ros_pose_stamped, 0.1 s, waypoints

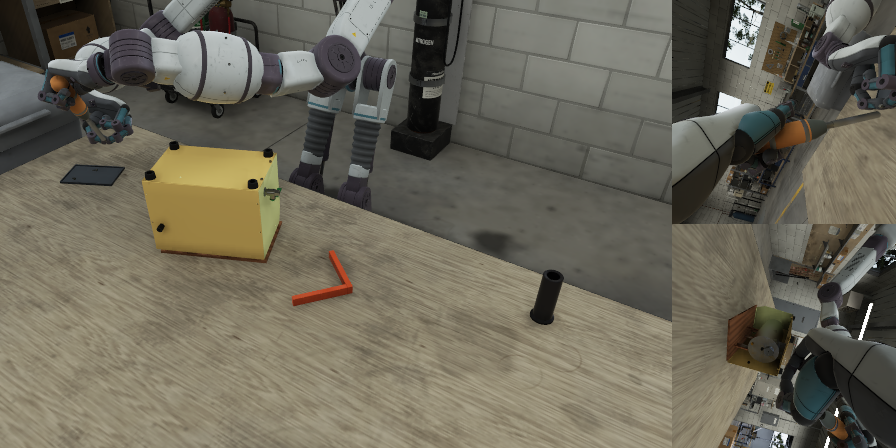R 778 -213 199, 79 54 -28, -53 84 11, 0, tips 25 50 133, 28 65 135, 8 56 78. L 923 -188 327, 54 -40 -74, 18 92 -36, 0, tips 85 -117 98, 31 -39 87, 7 -40 73. Base. Camera 1609 871 856, -71 -39 -58, -48 88 0
right_pose: {position: {x: 0.7785, y: -0.2127, z: 0.1985}, orientation: {x: -0.193, y: 0.777, z: 0.209, w: 0.561}}
right_gripper: {position: 0.0000}
right_thumb: {thumb_x: 0.0251, thumb_y: 0.0501, thumb_z: 0.1327}
right_index: {index_x: 0.0278, index_y: 0.0654, index_z: 0.1346}
right_middle: {middle_x: 0.0085, middle_y: 0.0561, middle_z: 0.0783}
left_pose: {position: {x: 0.9232, y: -0.1882, z: 0.3273}, orientation: {x: 0.031, y: 0.932, z: -0.203, w: 0.299}}
left_gripper: {position: 0.0000}
left_thumb: {thumb_x: 0.0852, thumb_y: -0.1173, thumb_z: 0.0979}
left_index: {index_x: 0.0310, index_y: -0.0393, index_z: 0.0875}
left_middle: {middle_x: 0.0071, middle_y: -0.0401, middle_z: 0.0732}
base: {forward: 0.0000, left: 0.0000, turn_left: 0.000}

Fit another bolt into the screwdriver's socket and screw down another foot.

right_pose: {position: {x: 0.7778, y: -0.2126, z: 0.1987}, orientation: {x: -0.194, y: 0.778, z: 0.208, w: 0.561}}
right_thumb: {thumb_x: 0.0257, thumb_y: 0.0546, thumb_z: 0.1303}
right_index: {index_x: 0.0289, index_y: 0.0618, index_z: 0.1326}
right_middle: {middle_x: 0.0085, middle_y: 0.0562, middle_z: 0.0787}
left_pose: {position: {x: 0.9229, y: -0.1876, z: 0.3287}, orientation: {x: 0.031, y: 0.932, z: -0.203, w: 0.299}}
left_thumb: {thumb_x: 0.0837, thumb_y: -0.1176, thumb_z: 0.0988}
left_index: {index_x: 0.0313, index_y: -0.0401, index_z: 0.0817}
left_middle: {middle_x: 0.0077, middle_y: -0.0462, middle_z: 0.0702}
base: {forward: 0.0000, left: -0.0002, turn_left: 0.000}
